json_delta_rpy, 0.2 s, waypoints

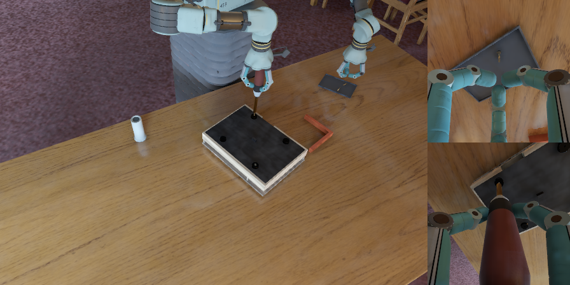R 471 -193 228, 2 0 -100, 56 -83 1, 25, tips 0 -21 145, 23 12 146, -12 7 142. L 539 306 58, 0 0 -100, 96 28 0, 9, tips 0 12 133, 11 -6 133, -11 -6 133. Base. Camera 1080 -875 1002, -49 40 -77, 62 78 1

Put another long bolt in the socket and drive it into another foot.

{"right": {"position": {"x": -0.2, "y": 0.1, "z": -1.2}, "grip": 0.07, "thumb": {"thumb_x": 2.0, "thumb_y": 22.0, "thumb_z": -12.0}, "index": {"index_x": -31.9, "index_y": -26.0, "index_z": -26.9}, "middle": {"middle_x": 13.1, "middle_y": -6.7, "middle_z": -8.0}}, "left": {"position": {"x": 0.0, "y": 0.1, "z": 0.1}, "thumb": {"thumb_x": 0.0, "thumb_y": 0.1, "thumb_z": 0.2}, "index": {"index_x": -0.3, "index_y": 0.3, "index_z": 0.2}, "middle": {"middle_x": 0.5, "middle_y": -0.2, "middle_z": 0.0}}}
